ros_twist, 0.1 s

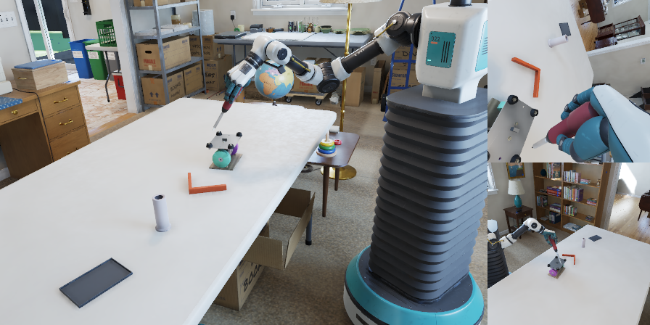R 553 -510 270, 23 -47 -85, 90 44 0, 22, tips 15 30 124, 24 65 125, 7 68 125, -10 43 56, -22 42 50. Base. Camera 1350 684 682, -52 -74 -43, -81 59 -4

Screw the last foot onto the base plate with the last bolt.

twist: {linear: {x: -0.043, y: -0.031, z: 0.051}, angular: {x: 0.49, y: -0.02, z: -0.83}}
gripper: {position: 0.007}
thumb: {thumb_x: 0.000, thumb_y: 0.000, thumb_z: 0.000}
index: {index_x: 0.000, index_y: 0.000, index_z: 0.000}
middle: {middle_x: 0.000, middle_y: 0.000, middle_z: 0.000}
ring: {ring_x: 0.000, ring_y: 0.000, ring_z: 0.000}
little: {little_x: 0.000, little_y: 0.000, little_z: 0.000}
cmd_vel: {linear: {x: 0.000, y: 0.000}, angular: {z: 0.00}}
